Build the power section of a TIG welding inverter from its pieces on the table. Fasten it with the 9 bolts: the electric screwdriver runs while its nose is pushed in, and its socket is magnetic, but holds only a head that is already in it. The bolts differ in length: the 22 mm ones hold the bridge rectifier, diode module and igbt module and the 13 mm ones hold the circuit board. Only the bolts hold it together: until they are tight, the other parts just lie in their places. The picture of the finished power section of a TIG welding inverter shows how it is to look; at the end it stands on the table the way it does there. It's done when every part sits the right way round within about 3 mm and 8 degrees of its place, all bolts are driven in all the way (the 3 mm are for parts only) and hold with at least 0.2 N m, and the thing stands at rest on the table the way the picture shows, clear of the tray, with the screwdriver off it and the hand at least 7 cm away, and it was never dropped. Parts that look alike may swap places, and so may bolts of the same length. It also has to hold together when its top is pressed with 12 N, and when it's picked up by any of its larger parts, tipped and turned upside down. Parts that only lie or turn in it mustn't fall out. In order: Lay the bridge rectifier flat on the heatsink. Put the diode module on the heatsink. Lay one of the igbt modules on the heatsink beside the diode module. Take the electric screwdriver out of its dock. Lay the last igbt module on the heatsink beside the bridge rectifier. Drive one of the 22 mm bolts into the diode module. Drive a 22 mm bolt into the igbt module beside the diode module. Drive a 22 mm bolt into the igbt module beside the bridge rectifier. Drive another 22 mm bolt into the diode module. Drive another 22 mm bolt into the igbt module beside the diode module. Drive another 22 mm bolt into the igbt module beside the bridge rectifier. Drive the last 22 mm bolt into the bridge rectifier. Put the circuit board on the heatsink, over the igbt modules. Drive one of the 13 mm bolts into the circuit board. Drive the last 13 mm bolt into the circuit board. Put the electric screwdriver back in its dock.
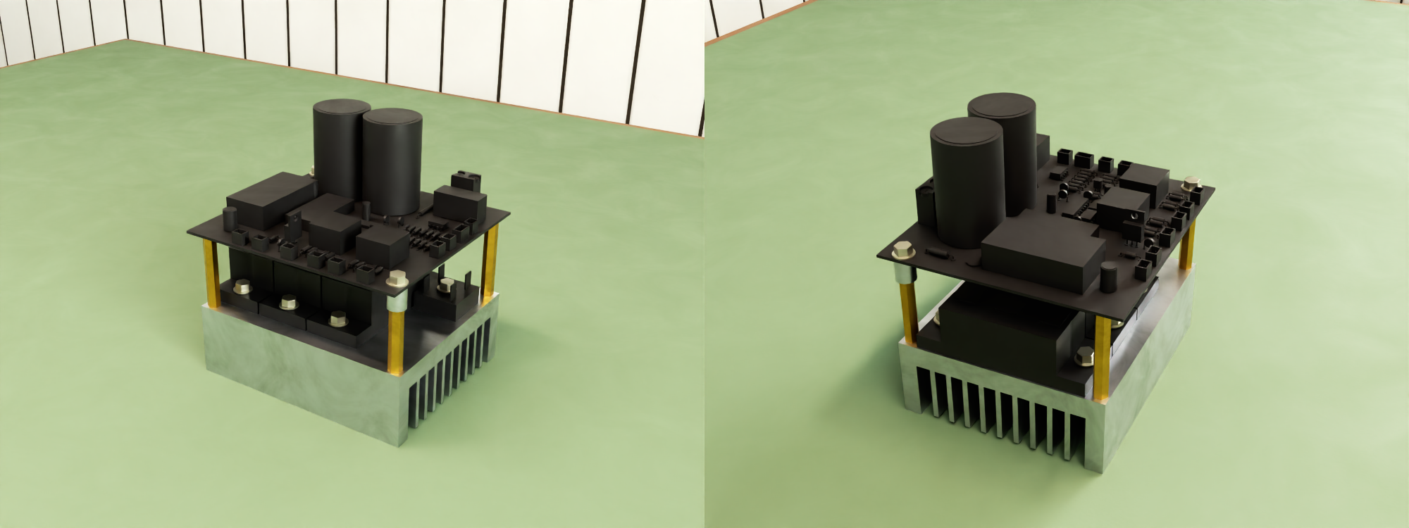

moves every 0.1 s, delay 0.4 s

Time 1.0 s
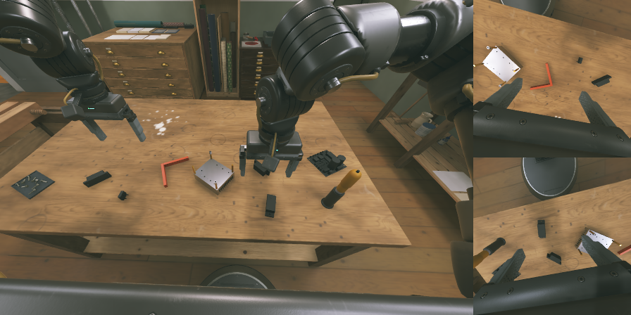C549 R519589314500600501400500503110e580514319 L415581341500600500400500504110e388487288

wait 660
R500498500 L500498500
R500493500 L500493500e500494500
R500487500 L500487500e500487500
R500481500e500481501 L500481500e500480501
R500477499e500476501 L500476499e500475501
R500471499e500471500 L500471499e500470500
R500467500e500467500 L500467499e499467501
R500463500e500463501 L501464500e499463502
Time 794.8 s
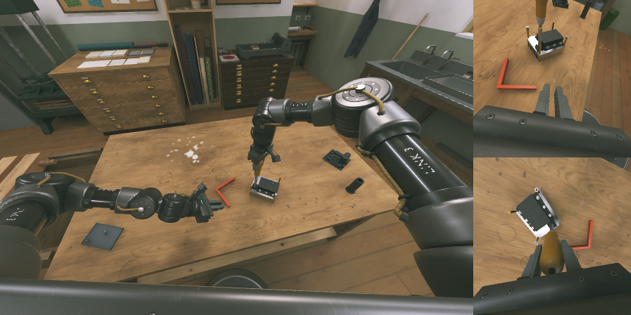C549 R525646365499600501430500428034e568549329 L485661326568565533544500410011e377594303

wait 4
R500500500
R500501500
R501503500
R501504500
R501505500
R500505500
R500505500
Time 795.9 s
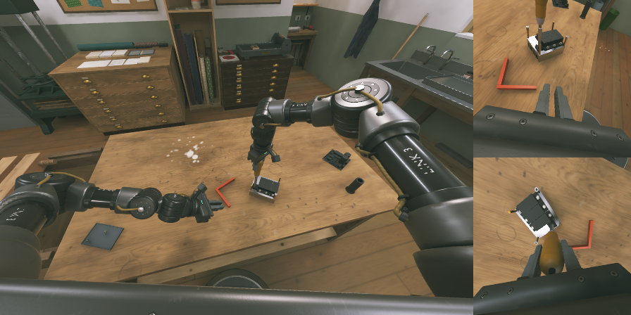C549 R525647365499600501430500428034e568549329 L485661326568565534544500410011e377594303

hold
hold
R501504500
hold
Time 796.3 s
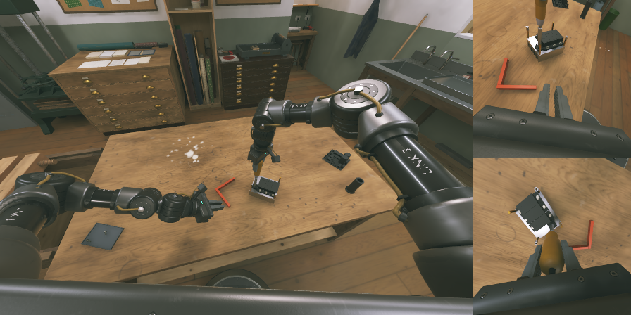C549 R525648365499600501430500428034e568550330 L485661326568565534544500410011e377594303

hold
R501504500
R501504501
hold
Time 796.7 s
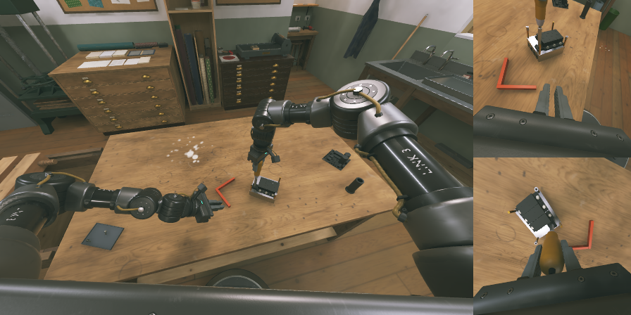C549 R525648365499600501430500428034e568550330 L485661326568565534544500410011e377594303

R500504501
hold
hold
R500504501501500500500
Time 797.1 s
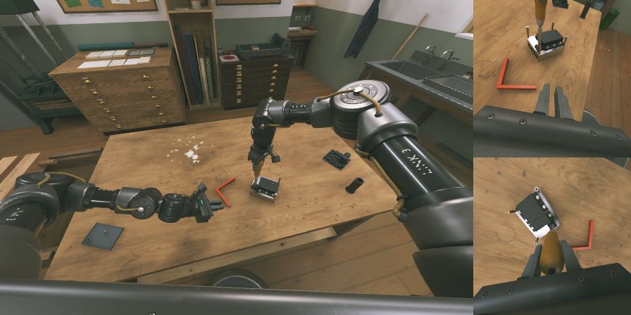C549 R525648365499600500430499428034e568550330 L485661326568565534544500410011e377594303

hold
R500503500
R500503500
R500504500
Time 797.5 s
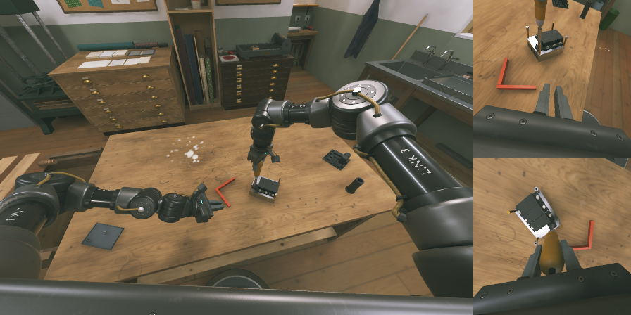C549 R525648365499600500430499428034e567550330 L485661326568565534544500410011e377594303

hold
hold
R501504500
hold
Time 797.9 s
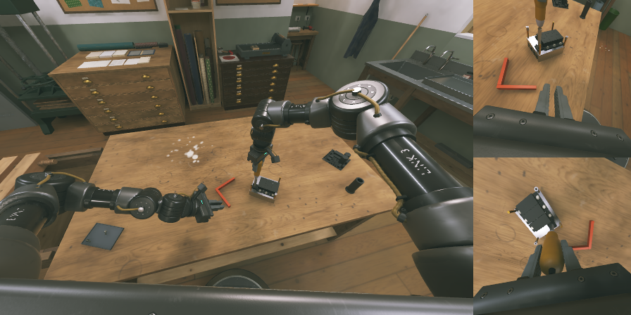C549 R525648365499600500430500428034e567550330 L485661326568565534544500410011e377594303

hold
hold
hold
R500504500
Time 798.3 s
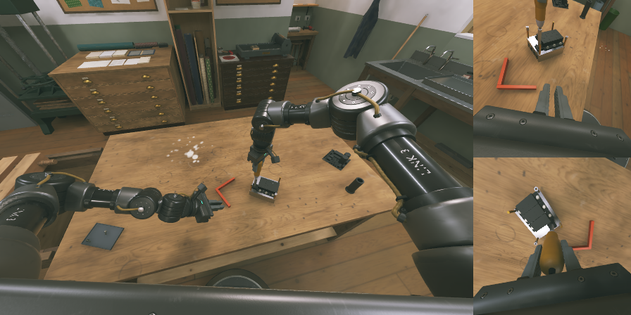C549 R525648365499600501430500428034e568551330 L485661326568565534544500410011e377594303

hold
R501504500
R501504500
hold
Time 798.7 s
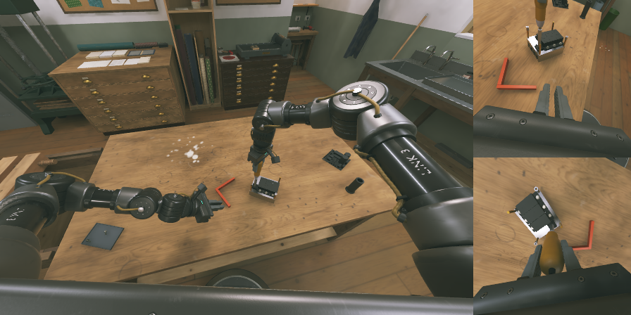C549 R525649365499600501430500428034e568551330 L485661326568565534544500410011e377594303

hold
R500504500
R500505500
hold
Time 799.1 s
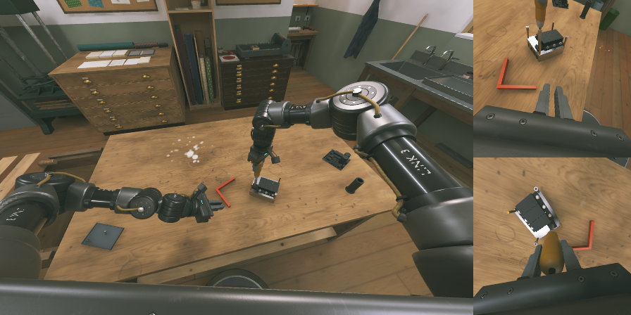C549 R525649365499600501430500428034e568551330 L485661326568565534544500410011e377594303

hold
hold
R500505500
hold
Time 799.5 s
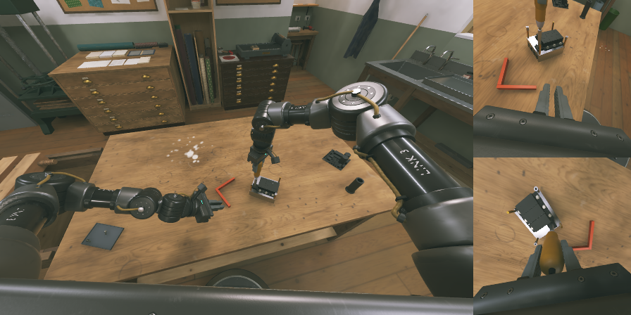C549 R525649365499600501430500428034e568551330 L485661326568565534544500410011e377594303

hold
hold
hold
hold
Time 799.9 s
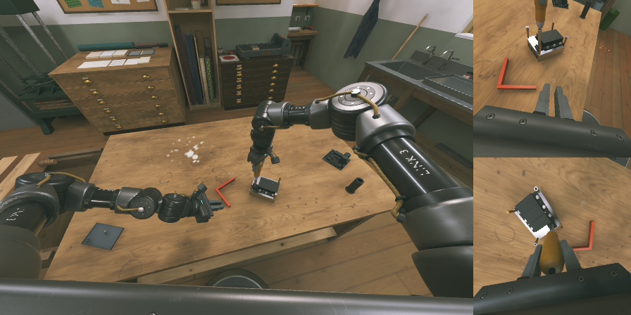C549 R525649365499600501430500428034e568551330 L485661326568565534544500410011e377594303

hold
hold
hold
hold
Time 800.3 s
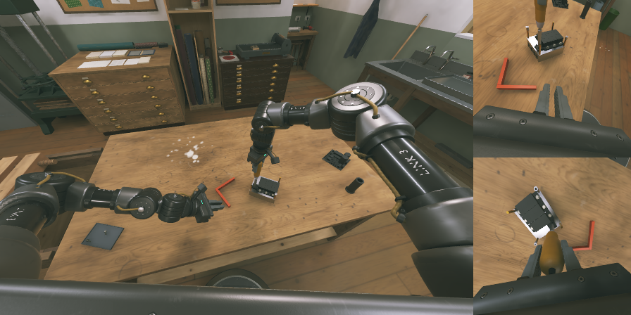C549 R525649365499600501430500428034e567551330 L485661326568565534544500410011e377594303

hold
R501503500
R501501501
R500500501
R500499501
R500499501
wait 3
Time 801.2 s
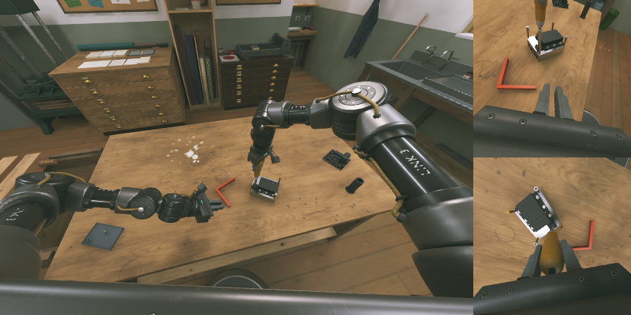C549 R525649365499600500430500428034e568551330 L485661326568565534544500410011e377594303

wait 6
R500499501
R500498501
R500496501
R500494500
R500492500
R500492500
hold
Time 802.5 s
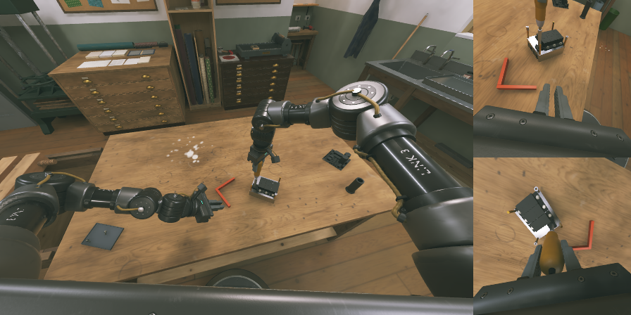C549 R525648365499600500430499428034e568551329 L485661326568565533544500410011e376594303

R500495499
R500492499
R499486500
R499481500
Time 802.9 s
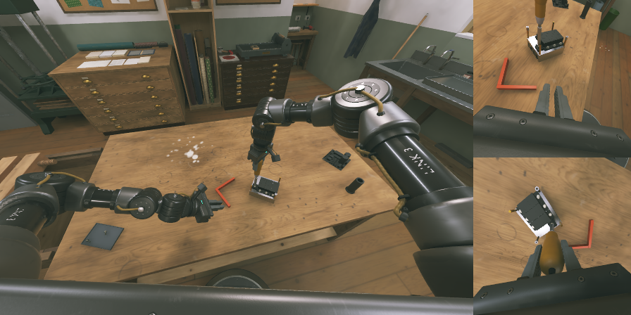C549 R525646365499600501430500428034e568549330 L485661326568565534544500410011e377594303

R499479500
R500482500e500485499
R500489499
hold
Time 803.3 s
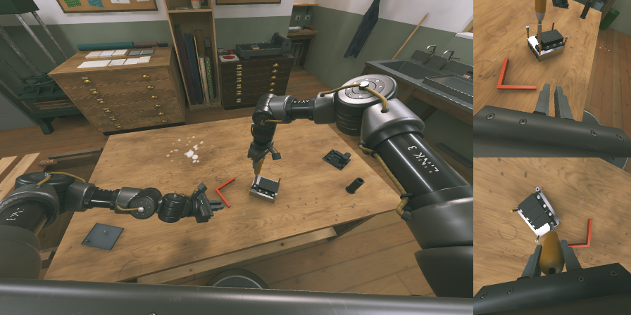C549 R525643365499600501430500428034e569547329 L485661326568565533544500410011e376594302

hold
hold
hold
hold
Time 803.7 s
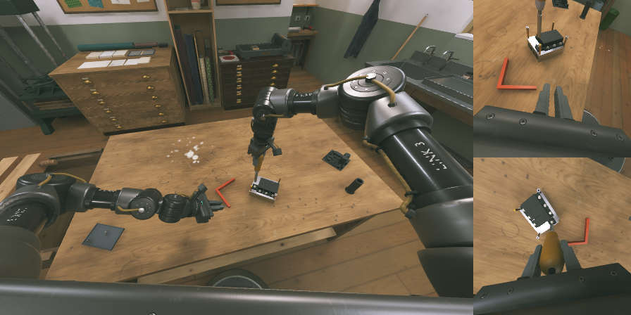C549 R525638365499600501430500428034e569543329 L485662326568565533544500410011e377594302

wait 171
R501496499 L495500500500501502500
R501493499 L488501500500503505500
R501491498 L476502501500507511500
R501492498 L464502501500510516500
R501494498 L452502501500513522500
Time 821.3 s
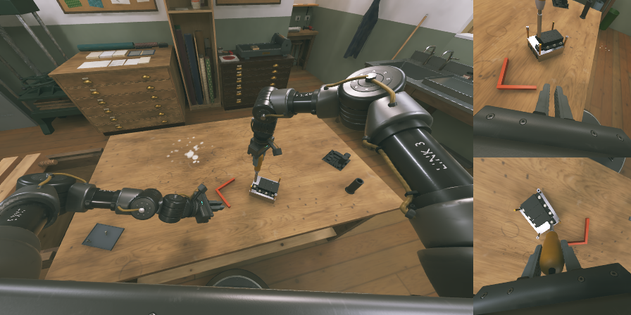C549 R525638365499600501430500428034e569543329 L485662326568565533544500410011e377594302

L443503499500515525500
L438503500499517527500e495457511
L433504501498518527500
L433502503496519526500
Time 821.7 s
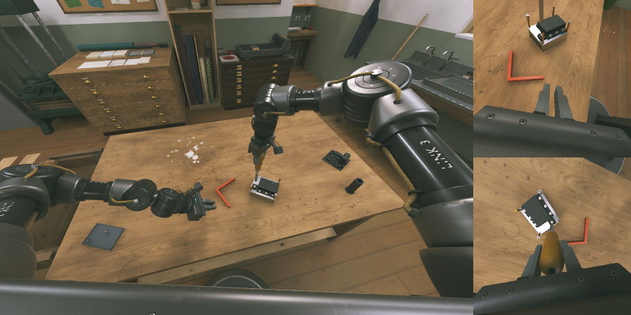C549 R525635365499600501430500428034e570542329 L474663326560575527534507406011e374587304

R500499500 L434502502495520525500e504469510
L439500503494519524500
L445500503494517522500
L458499503495514517500
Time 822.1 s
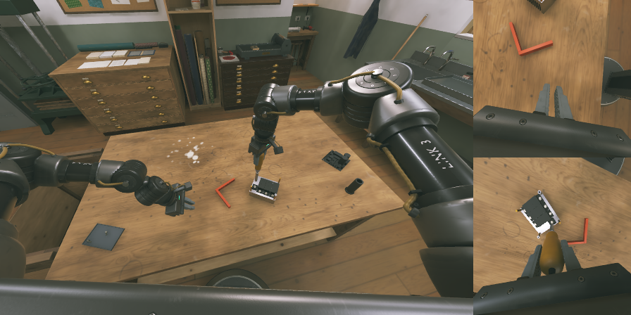C549 R525636365499600501430500428034e570542329 L450665326535592516508514401011e371572307

L471500501496510512500
L484500499498505507500
L493500499
L499499500500501501500
